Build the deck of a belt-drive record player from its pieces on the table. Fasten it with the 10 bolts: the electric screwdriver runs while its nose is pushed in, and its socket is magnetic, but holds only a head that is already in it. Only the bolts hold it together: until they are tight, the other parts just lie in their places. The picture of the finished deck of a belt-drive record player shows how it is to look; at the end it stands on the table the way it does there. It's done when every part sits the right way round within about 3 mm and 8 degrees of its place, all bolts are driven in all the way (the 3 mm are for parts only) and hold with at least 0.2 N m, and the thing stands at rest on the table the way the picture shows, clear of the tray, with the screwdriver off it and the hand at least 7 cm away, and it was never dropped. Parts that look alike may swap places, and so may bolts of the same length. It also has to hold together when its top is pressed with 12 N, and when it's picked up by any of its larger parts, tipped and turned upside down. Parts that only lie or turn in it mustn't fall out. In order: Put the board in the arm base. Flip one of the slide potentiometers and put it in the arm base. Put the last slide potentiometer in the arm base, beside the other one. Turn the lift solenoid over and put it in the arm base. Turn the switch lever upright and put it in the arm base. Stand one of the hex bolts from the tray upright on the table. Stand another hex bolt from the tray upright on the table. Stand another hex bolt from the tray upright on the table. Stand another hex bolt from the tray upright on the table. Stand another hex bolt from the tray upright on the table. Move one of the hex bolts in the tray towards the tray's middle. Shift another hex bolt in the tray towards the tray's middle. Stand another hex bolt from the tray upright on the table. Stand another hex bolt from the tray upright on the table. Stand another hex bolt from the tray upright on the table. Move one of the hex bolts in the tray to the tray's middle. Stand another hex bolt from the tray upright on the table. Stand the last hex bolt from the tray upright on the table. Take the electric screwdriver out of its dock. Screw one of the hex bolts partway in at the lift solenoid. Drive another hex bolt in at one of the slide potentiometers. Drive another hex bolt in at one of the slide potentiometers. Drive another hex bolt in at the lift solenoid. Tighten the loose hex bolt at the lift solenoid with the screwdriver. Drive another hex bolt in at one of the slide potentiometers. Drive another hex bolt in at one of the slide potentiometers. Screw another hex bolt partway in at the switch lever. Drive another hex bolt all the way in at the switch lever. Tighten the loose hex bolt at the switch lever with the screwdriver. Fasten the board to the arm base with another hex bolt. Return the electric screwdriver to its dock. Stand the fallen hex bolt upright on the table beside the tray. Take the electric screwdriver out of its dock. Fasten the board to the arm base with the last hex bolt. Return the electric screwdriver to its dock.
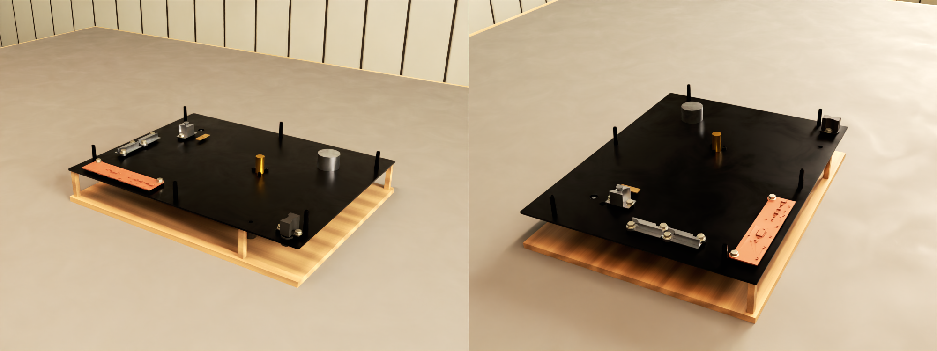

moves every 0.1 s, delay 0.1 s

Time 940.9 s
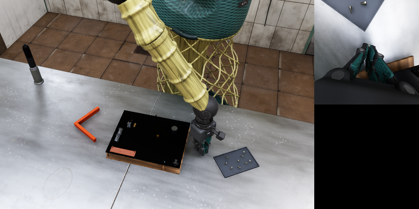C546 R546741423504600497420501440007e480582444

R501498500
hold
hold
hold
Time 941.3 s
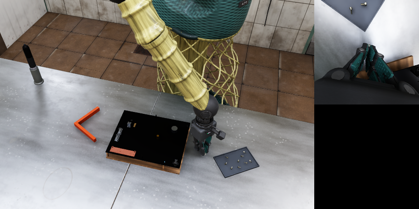C546 R546740423504600496420501440007e480582444

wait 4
R500500501
R500501501500499500500
R500502501
R500502500
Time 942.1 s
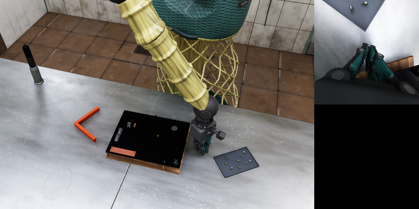C546 R546741423504600497420501440007e480582444

hold
R501500501
R501500501
hold
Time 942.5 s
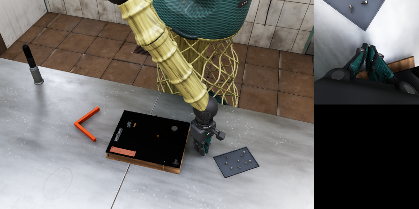C546 R546741423504600497420501440007e480583443

R500501500
hold
hold
hold
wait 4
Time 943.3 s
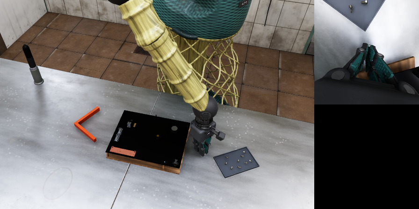C546 R546741423504600497420501440007e480583443

hold
hold
hold
hold
R500499501
hold
hold
R500499500
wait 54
R501499500500500500506
hold
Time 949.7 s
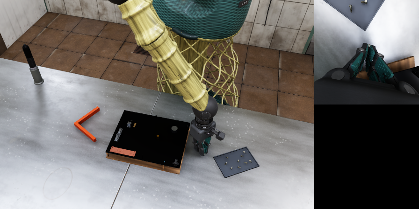C546 R546741423504600497420501440007e480583443

hold
R500500501
R500499501
R500498501
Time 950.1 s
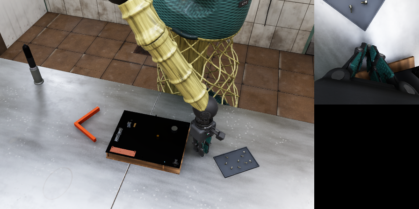C546 R546741423504600497420501440013e480582443

R501495500
R501493500
R501491501
R500489502
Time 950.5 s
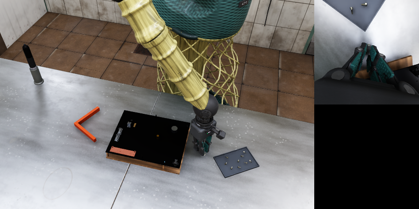C546 R546739423504600497420501440013e480581444

R501488500502500501505
R504488499504499503500
R509490497507498506506
R512492496510497509500
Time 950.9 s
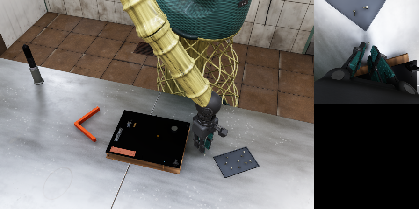C546 R547734423501600501421501439019e481578445

R514493495513496511505
R515494495514495512500
R515495495514495512505e534512482
R515497495514496512500
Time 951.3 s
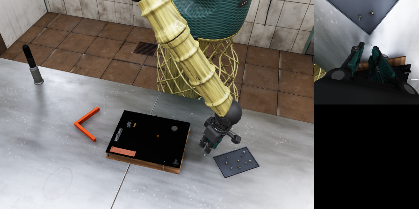C546 R553731421484597519425501434028e493579440

R515498495513496512504
R516499495513496513500
R516499495513495513504
R515499495513495513500e547518487
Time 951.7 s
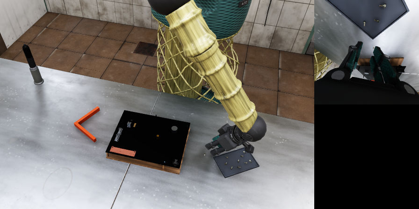C546 R559731418466587536429501430037e511584432

R514499495512495513505
R514499495512496514500
R515500495511496514500
R515501495511495514500e547526494
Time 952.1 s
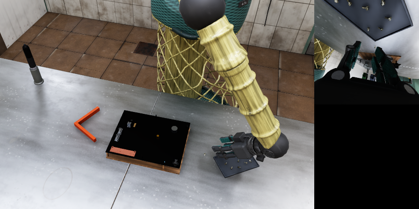C546 R565730416447570548433501425042e532592427

R514502495511495514500
R513503495511495514500
R512504495509496513500
R510504497507497510500
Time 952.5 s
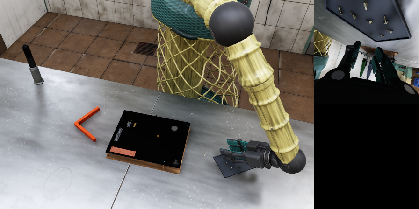C546 R571731414432550554439501421042e552603425

R506505499504498507500
R504506499503498505500
R503505499502499503500
hold
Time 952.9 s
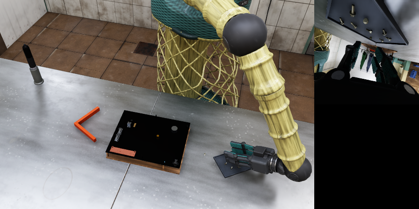C546 R574734413426539554441500419042e562612426

R500500501
hold
hold
hold
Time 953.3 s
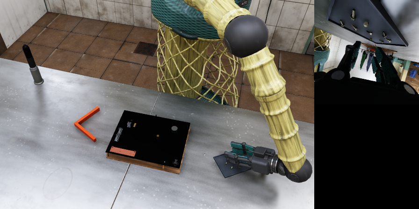C546 R574734413426539555441500419042e563613426

hold
hold
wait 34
R500500500500500501472
R499501501501499502500
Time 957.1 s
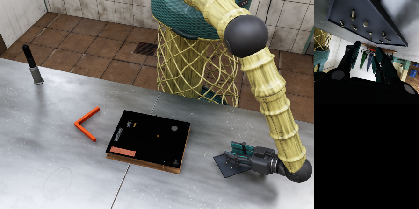C546 R574734413426539555441500419042e563613426

R498503502502499503500
R498503502503500504500
R498503502503500504500e502511499
R497504502503499503500
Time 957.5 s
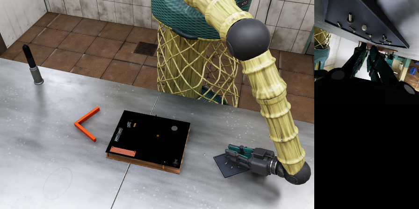C546 R573735413424533555441500419014e565616426

R497504502502499503500
R498504503
R499503502501500501500
R499503501
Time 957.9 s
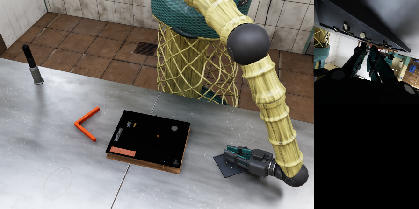C546 R572737414422529555442500418014e566620426

R500503500
R501502500
R500502500
R500502501
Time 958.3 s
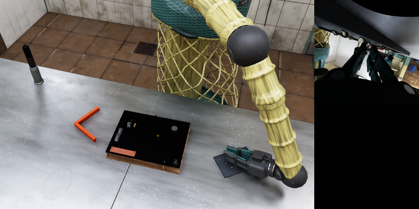C546 R572738414422529556442500419014e567621426

R500502501
R500502501
R499502500
R500499500
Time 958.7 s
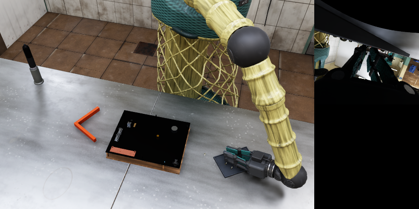C546 R572739414422529556442500419014e567622426

hold
hold
R500500501
hold
hold
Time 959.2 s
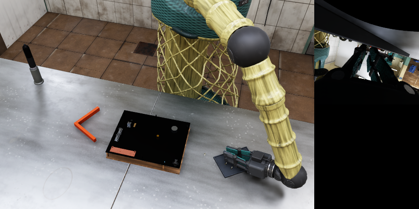C546 R572739414422529556442500419014e567622426

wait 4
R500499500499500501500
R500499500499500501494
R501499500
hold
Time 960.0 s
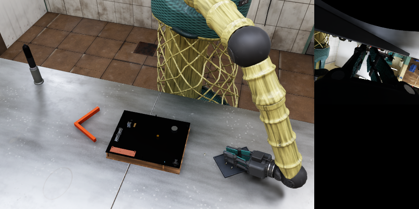C546 R572739414422528555442499419009e567622426

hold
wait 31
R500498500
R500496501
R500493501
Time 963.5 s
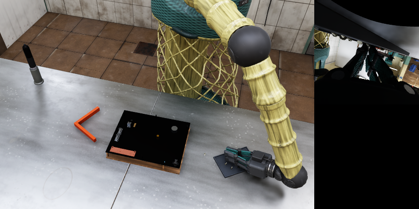C546 R572738414422528555442499419007e567622426

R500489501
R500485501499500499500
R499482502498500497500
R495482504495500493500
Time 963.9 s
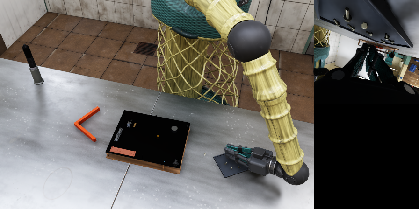C546 R572734414422530555442499418007e566617426

R492484505492500489500e470463499
R490487506491500487500
R490490506490500486500
R490493506489501485500
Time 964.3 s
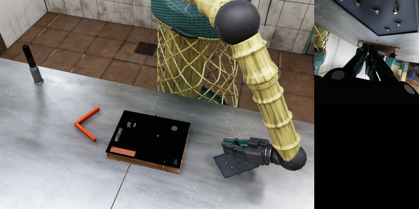C546 R568728417428548550442499418007e555603426

R490495507489501485500e455470504
R489497507490500485500
R490498507490500485500
R490499507489501485500
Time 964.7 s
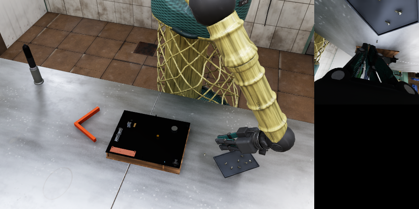C546 R564726419441570541442499419007e538589428

R490500507489501485500
R490502507490500485500e454485510
R490503507490500485500
R490504507489500485500
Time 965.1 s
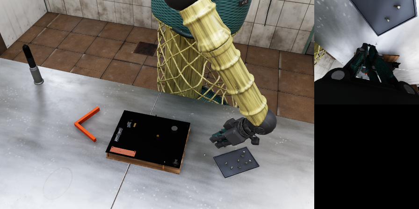C546 R560727422459587529441499419007e519581432

R490504506489501486500e455492513
R490505507489501486500
R489507507489500485500
R489509507490500485500
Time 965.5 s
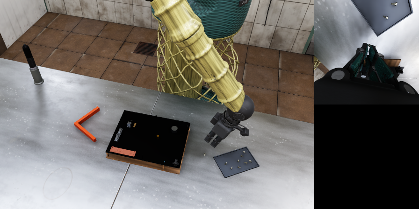C546 R555729425479597514440498420007e500577437

R490511507490500486500e463504512
R492512506491500488500
R494513505493500491500
R496513503495500494500
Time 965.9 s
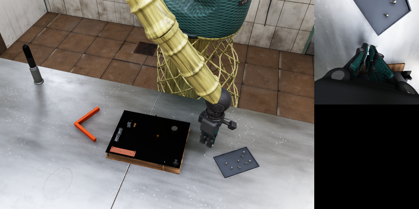C546 R551734427498600500440499420007e485578442

R498512502497500496500
R499509502
R499504501499500499500
hold
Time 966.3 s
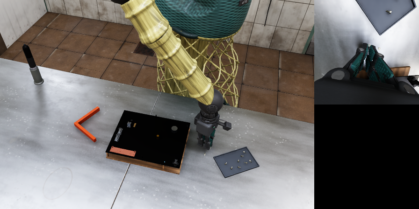C546 R550739428503600497440499420007e481582443

hold
hold
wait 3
R501501500
R501503500
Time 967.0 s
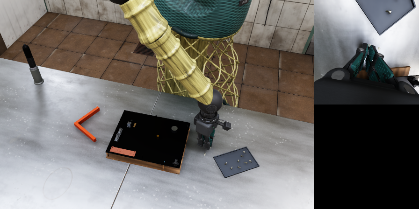C546 R550739428504600496440499420007e481582443

R501504501
R501504501e500505498
R500504501
hold
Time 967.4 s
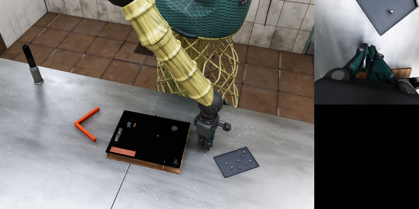C546 R550740428504600496440499420007e481583442

R500501500
R501501500
hold
hold
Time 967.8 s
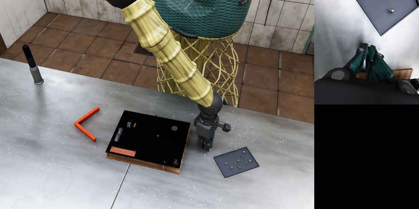C546 R550741428504600496440499420007e481584441

hold
R500500501
hold
R500501500
R500500500
hold
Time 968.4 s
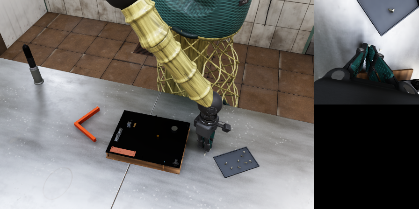C546 R550742428504600496440499420007e481584441

hold
hold
hold
hold
hold
hold
hold
hold
R500499500
hold
hold
hold
hold
hold
hold
hold
hold
hold
hold
hold
R501499501
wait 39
R500500500500500501506
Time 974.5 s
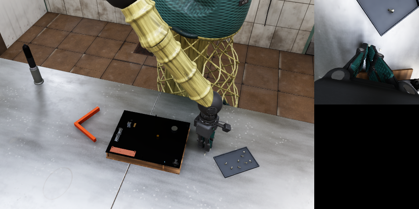C546 R550741428504600496440499420007e481584441

hold
R500499500500500500500
hold
hold
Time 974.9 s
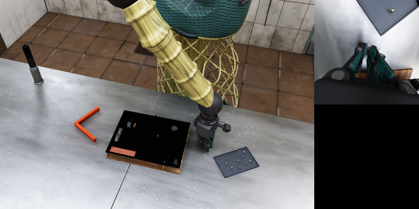C546 R550741428503600496440499420013e482584441

R501498501
R501496501
R501493501
R500491501
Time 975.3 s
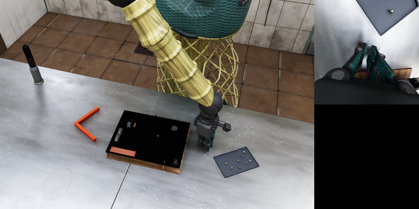C546 R550740428503600496440499420013e482583442

R501489500
R502489499501502501505
R502490498502504503500
R503491495504507505500
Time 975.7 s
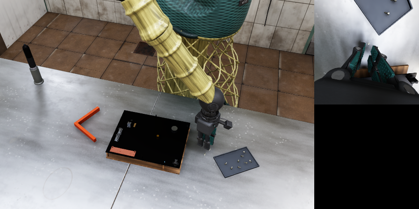C546 R551736428502600497439499421018e482580443

R505492492507511507500
R507493491508514509503e520500492
R507494491509514509500
R506496490510514508503
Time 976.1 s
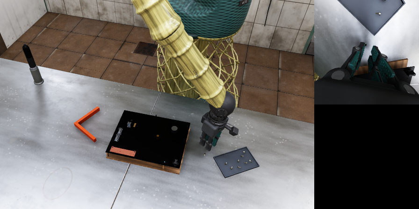C546 R553733425492599507426499432021e489578441

R507497490510514508500
R508498491511514507504
R508497491511514506500
R507497491511515506503e509516490
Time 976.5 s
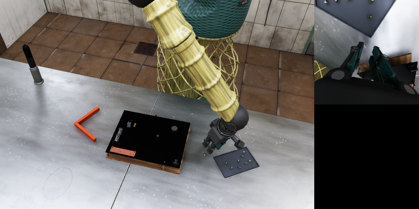C546 R555732420484595526414500449027e496581437

R507498490511515506500
R508499490512514505504
R508498490512514504500
R507498490512515503503
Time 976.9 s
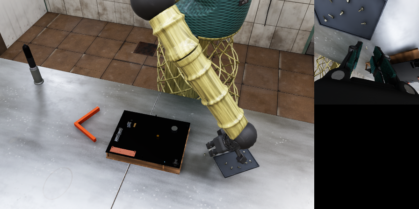C546 R559731416484588545405499469034e500588433

R507499491512515503500
R507500491512514502503e503522493
R508499491512514501500
R508500490512515500504
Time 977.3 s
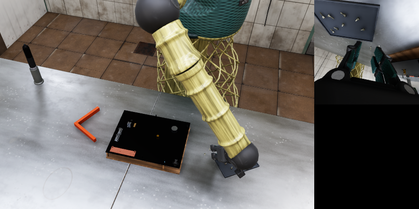C546 R562730412493578562401499490039e503596429

R508500490512515500500
R509500490513514500500
R509501491513514499500
R509502491512515498500
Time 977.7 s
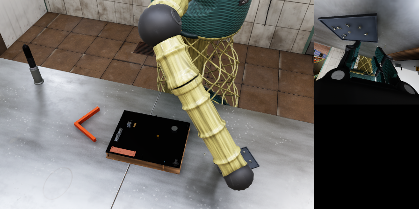C546 R565730407508565576401499511042e505606427

R508502491512515497500
R508502490512514496500e495528498
R508503491512514496500
R507503493510513496500
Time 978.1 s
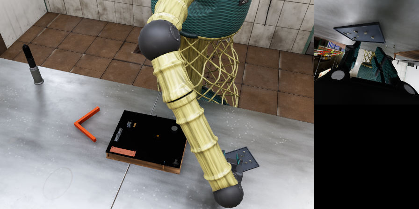C546 R569731403527549583405499532042e505616425

R505503495507510497500
R503504496505507498500
R503505497504505498500
R502505499
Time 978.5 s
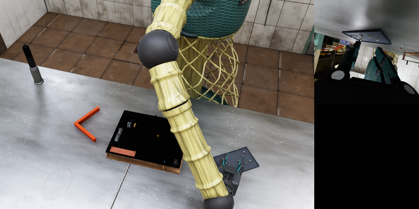C546 R571733400540539583410499544042e504624425

R501502500501502499500
hold
hold
hold
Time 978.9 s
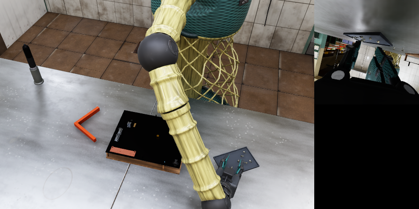C546 R571734400543537582411500546042e504626425

hold
hold
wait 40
R500500501500500500471
R501501502501500500500
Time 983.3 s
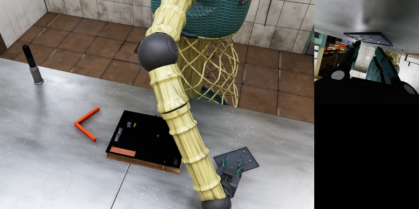C546 R571734400543538582411500546042e504626425

R502502502503499499500
R502503502504499498500
R502504503504500498500
R501504503504500498500
